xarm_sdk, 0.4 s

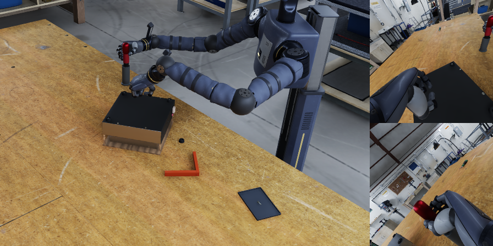R 700 -314 169, 26 97 -5, 97 -25 6, 22, tips 16 27 124, 21 66 125, 4 63 125, -12 62 122, -28 63 109. L 654 149 199, -10 -26 -96, -94 35 0, 2, tips 17 -35 106, 18 -60 108, 6 -43 74, -10 -40 66, -21 -39 60. Base. Camera 794 1779 1152, -16 -82 -55, -99 15 6
right.set_servo_cartesian([699.6, -314.2, 169.2, 130.0, -85.5, 125.2])
right.set_gripper_position(195)
right.move_thumb(15.7, 27.4, 124.2)
right.move_index(21.2, 65.8, 124.6)
right.move_middle(4.1, 63.1, 124.9)
right.move_ring(-12.4, 62.5, 121.5)
right.move_little(-27.9, 63.3, 109.4)
left.set_servo_cartesian([653.9, 149.4, 199.3, 179.8, -16.0, -110.2])
left.set_gripper_position(18)
left.move_thumb(17.2, -34.5, 106.5)
left.move_index(18.4, -60.1, 107.6)
left.move_middle(5.9, -43.1, 73.7)
left.move_ring(-9.7, -40.5, 66.4)
left.move_little(-21.1, -38.9, 59.6)
base.move(0.0, 0.0, 0.0)

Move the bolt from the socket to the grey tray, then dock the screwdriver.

right.set_servo_cartesian([699.7, -313.4, 167.1, 138.1, -85.2, 117.1])
right.set_gripper_position(66)
right.move_thumb(15.2, 60.4, 111.2)
right.move_index(20.8, 46.6, 117.4)
right.move_middle(4.5, 54.3, 121.2)
right.move_ring(-12.4, 57.0, 119.7)
right.move_little(-27.8, 64.0, 109.4)
left.set_servo_cartesian([654.1, 149.4, 199.2, 179.8, -16.0, -110.2])
left.move_thumb(17.1, -34.4, 106.5)
left.move_index(18.5, -59.7, 108.3)
left.move_middle(5.8, -43.8, 73.2)
left.move_little(-20.9, -38.9, 59.7)
